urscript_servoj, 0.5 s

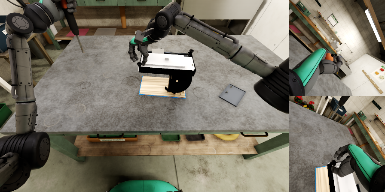R joints 83 25 -69 85 68 -64 7, 596 14 221, 7 0 -100, 67 74 4, 31, tips 15 24 124, 24 70 125, 6 70 126, -10 40 66, -22 40 59. L joints 43 18 3 97 59 -43 59, 669 204 440, 46 -89 9, -88 -46 -11, 0, tips 36 -63 103, 20 -36 70, 5 -35 69, -9 -32 63, -22 -32 59. Torso joints 242. Base. Camera 138 -1 529, 64 -1 -77, -1 -100 0
servoj([1.4514, 0.4418, -1.2012, 1.4792, 1.1786, -1.1240, 0.1290]) # right
rq_move(173) # right
set_thumb([0.015, 0.024, 0.124]) # right
set_index([0.024, 0.070, 0.125]) # right
set_middle([0.006, 0.070, 0.126]) # right
set_ring([-0.010, 0.040, 0.066]) # right
set_little([-0.022, 0.040, 0.059]) # right
servoj([0.7496, 0.3096, 0.0597, 1.6943, 1.0266, -0.7459, 1.0284]) # left
rq_move(255) # left
set_thumb([0.036, -0.063, 0.103]) # left
set_index([0.020, -0.036, 0.070]) # left
set_middle([0.005, -0.035, 0.069]) # left
set_ring([-0.009, -0.032, 0.063]) # left
set_little([-0.022, -0.032, 0.059]) # left
set_torso([0.242])
set_base([0.000, 0.000, 0.0000])

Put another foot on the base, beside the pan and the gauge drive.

servoj([1.4906, 0.4402, -1.1728, 1.4862, 1.2052, -1.1777, 0.1320]) # right
rq_move(174) # right
set_index([0.024, 0.069, 0.125]) # right
set_little([-0.021, 0.039, 0.059]) # right
servoj([0.7519, 0.3124, 0.0582, 1.6963, 1.0223, -0.7513, 1.0320]) # left
set_thumb([0.034, -0.065, 0.102]) # left
set_index([0.021, -0.046, 0.056]) # left
set_middle([0.005, -0.044, 0.060]) # left
set_ring([-0.009, -0.044, 0.054]) # left
set_little([-0.021, -0.040, 0.050]) # left
set_base([0.000, 0.000, -0.0002])
